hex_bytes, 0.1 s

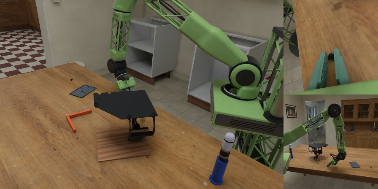R -17 626 1044, 45 68 -58, -81 2 -59, 15. Base. Camera 643, 3 48 88, 100 -5 0

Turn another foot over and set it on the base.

80780C7FD7FF8D7801E81800800800
